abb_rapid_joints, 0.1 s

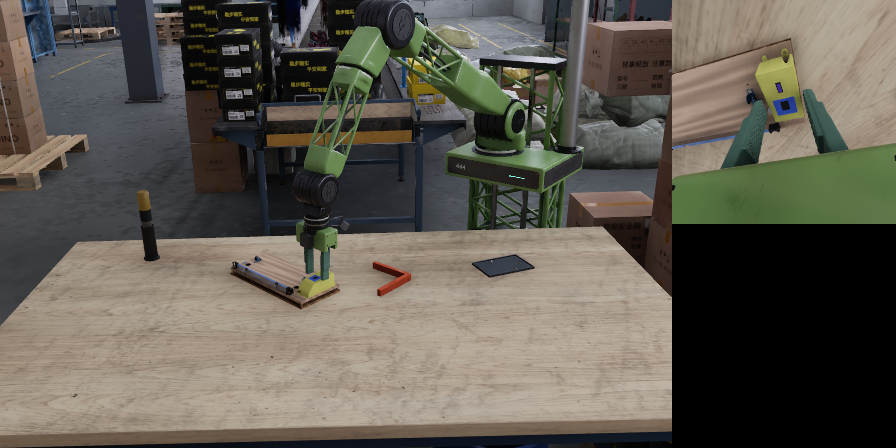R joints 3 55 95 -1 28 3, 930 -48 62, 3 -1 -100, 9 100 -1, 48. Torso joints 698. Base. Camera 2113 1073 845, -70 -62 -37, -65 76 -3
MoveAbsJ [3.1,54.9,94.7,-0.9,28.2,3.2], vmax, fine, tool0;
g_MoveTo 47.7;
Set_torso [698.0];
Set_base [0.0,0.0,0.0];

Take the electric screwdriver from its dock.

MoveAbsJ [3.1,52.2,94.7,-0.8,30.9,3.0], vmax, fine, tool0;
g_MoveTo 52.7;
